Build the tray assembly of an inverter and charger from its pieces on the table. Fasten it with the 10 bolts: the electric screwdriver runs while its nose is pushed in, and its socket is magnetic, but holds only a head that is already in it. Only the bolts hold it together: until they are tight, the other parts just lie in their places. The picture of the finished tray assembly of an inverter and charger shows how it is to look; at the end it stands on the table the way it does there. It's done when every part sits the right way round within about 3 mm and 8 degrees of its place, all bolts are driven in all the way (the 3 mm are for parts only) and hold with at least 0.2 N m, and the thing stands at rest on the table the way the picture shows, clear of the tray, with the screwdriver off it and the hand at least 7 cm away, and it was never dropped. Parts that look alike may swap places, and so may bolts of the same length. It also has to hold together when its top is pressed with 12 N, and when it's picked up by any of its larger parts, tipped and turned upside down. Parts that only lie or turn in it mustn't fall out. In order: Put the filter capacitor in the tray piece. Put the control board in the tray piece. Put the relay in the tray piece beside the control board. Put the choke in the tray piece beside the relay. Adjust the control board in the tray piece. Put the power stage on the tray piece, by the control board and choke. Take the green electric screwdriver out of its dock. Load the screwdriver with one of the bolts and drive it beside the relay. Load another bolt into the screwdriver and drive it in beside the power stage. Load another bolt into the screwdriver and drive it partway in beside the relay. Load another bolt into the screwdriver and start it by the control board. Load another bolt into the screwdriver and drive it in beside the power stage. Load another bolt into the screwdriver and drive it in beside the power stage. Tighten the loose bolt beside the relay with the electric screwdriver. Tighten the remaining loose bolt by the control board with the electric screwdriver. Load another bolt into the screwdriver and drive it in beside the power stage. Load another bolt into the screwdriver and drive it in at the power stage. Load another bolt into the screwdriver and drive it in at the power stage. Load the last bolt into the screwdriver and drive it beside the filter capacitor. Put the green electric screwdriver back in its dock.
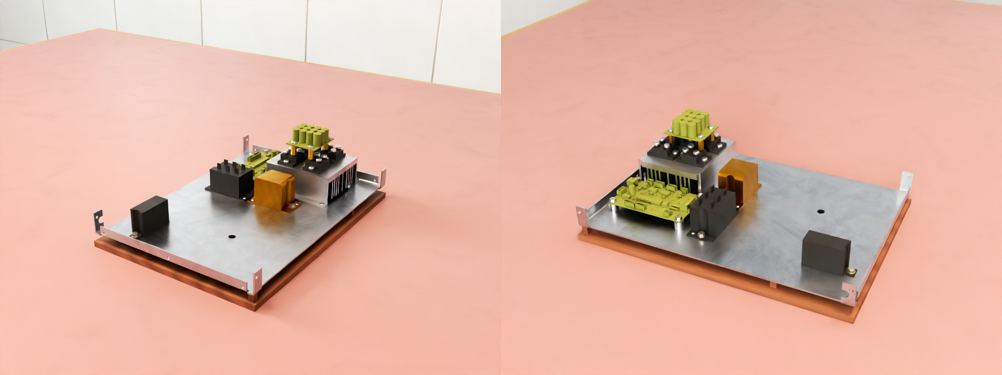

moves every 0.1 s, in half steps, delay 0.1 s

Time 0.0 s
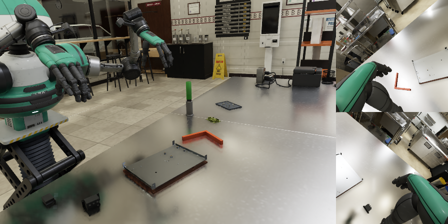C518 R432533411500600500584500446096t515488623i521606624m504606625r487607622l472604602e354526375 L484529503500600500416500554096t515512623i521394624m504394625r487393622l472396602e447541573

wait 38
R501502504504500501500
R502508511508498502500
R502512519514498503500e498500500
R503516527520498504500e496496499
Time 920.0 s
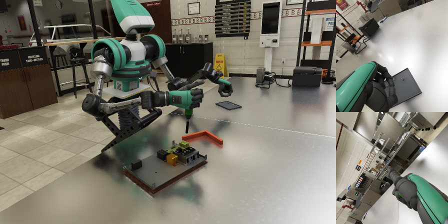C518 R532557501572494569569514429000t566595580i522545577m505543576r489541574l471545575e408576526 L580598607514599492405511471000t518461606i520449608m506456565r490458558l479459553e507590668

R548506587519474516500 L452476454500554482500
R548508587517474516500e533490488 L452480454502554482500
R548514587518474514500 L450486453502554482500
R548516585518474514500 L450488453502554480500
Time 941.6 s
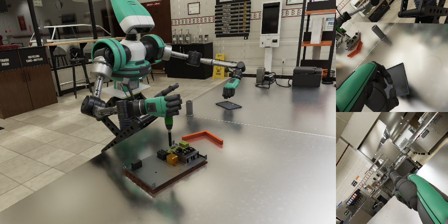C518 R508555467588494548547489413000t566595580i522545577m505543576r489541574l471545575e404579530 L592609631499600500578500563003t517466607i518439608m507457575r490459566l479461560e542547681

hold
hold
hold
hold
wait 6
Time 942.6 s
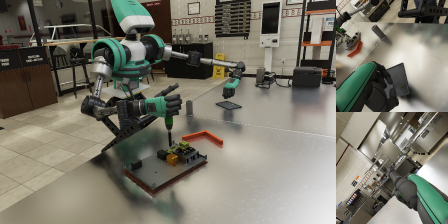C518 R508555467588494548547489413000t566595580i522545577m505543576r489541574l471545575e404579530 L592609631499600500578500563003t517466607i518439608m507457575r490459566l479461560e542547681

hold
hold
hold
hold
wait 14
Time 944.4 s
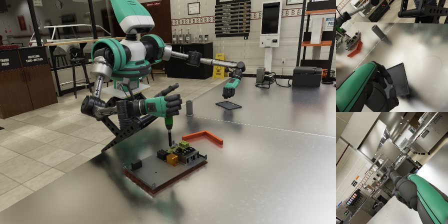C518 R508555467588494548547489413000t566595580i522545577m505543576r489541574l471545575e404579530 L592609631499600500578500563003t517466607i518439608m507457575r490459566l479461560e542547681

hold
hold
hold
hold
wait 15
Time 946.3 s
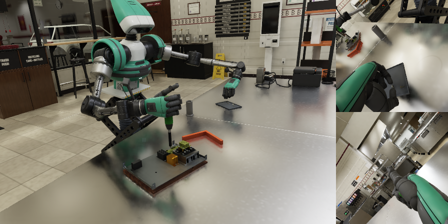C518 R508555467588494548547489413000t566595580i522545577m505543576r489541574l471545575e404579530 L592609631499600500578500563003t517466607i518439608m507457575r490459566l479461560e542547681

hold
hold
hold
hold
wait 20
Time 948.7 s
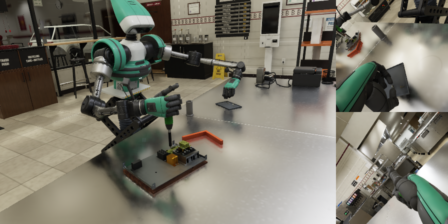C518 R508555467588494548547489413000t566595580i522545577m505543576r489541574l471545575e404579530 L592609631499600500578500563003t517466607i518439608m507457575r490459566l479461560e542547681

hold
hold
hold
hold
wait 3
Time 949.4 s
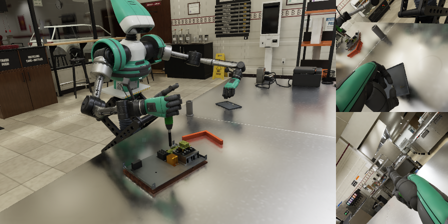C518 R508555467588494548547489413000t566595580i522545577m505543576r489541574l471545575e404579530 L592609631499600500578500563003t517466607i518439608m507457575r490459566l479461560e542547681

R500502502
R498508502
R498512502
R500510502
R500510502
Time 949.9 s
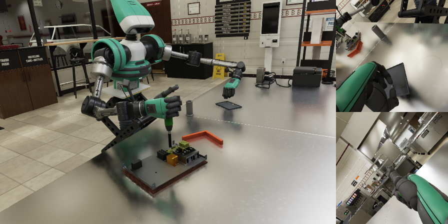C518 R508557467587494548547489413000t566595580i522545577m505543576r489541574l471545575e404580531 L592609631499600500578500563003t517466607i518439608m507457575r490459566l479461560e542547681

R500510502
R498510502
R500510500
R500510500
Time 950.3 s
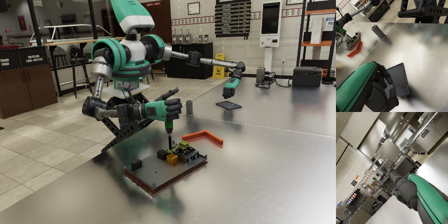C518 R508559467588494548547489413000t566595580i522545577m505543576r489541574l471545575e405581532 L592609631499600500578500563003t517466607i518439608m507457575r490459566l479461560e542547681

R500506498
R500504498
R500504498
R502506500
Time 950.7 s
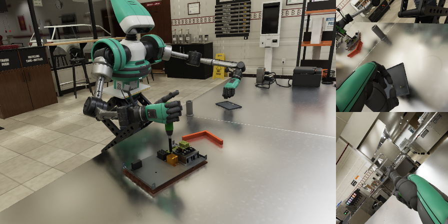C518 R508561467587494548547488413000t566595580i522545577m505543576r489541574l471545575e406581532 L592609631499600500578500563003t517466607i518439608m507457575r490459566l479461560e542547681

R500504500
R500504500
hold
R500502500
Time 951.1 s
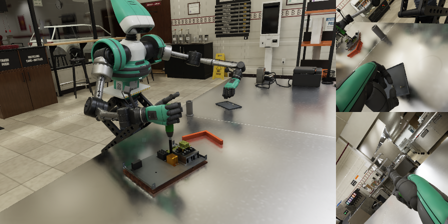C518 R508563467587494548547489413000t566595580i522545577m505543576r489541574l471545575e406581533 L592609631499600500578500563003t517466607i518439608m507457575r490459566l479461560e542547681

R498502500
R498502500
R498502502
R500502502
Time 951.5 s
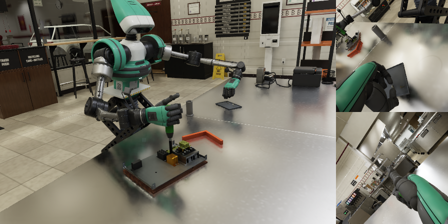C518 R508563467587494548547489413000t566595580i522545577m505543576r489541574l471545575e406582533 L592609631499600500578500563003t517466607i518439608m507457575r490459566l479461560e542547681

R500502500
R500502500
R500504502
R500498500
